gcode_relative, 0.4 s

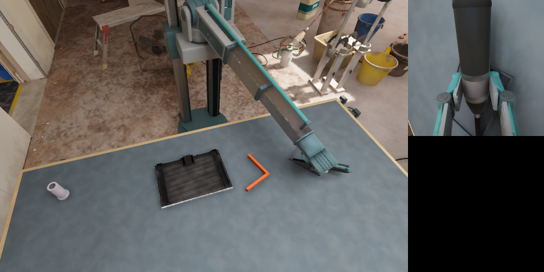R 828 333 41, -28 52 -81, 73 -43 -53, 34. Base. Camera 1177 -277 909, -59 14 -79, 27 96 -3

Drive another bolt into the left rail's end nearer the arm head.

G91 G1 X5.0 Y8.4 Z11.9 A-7.8 B-15.2 C-4.5 S0.0
